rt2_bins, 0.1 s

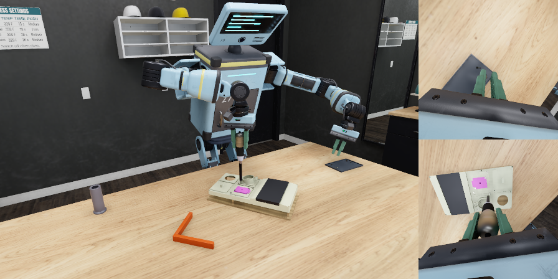R 450 -224 971, 0 1 -100, -75 -66 -1, 34. L 492 297 839, -7 -36 -93, -90 -39 21, 12. Base. Camera 1203 -731 1294, -85 42 -31, 46 89 -5

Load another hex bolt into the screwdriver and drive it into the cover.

0 128 128 128 128 128 128 255 130 141 124 139 126 137 226 128 128 128
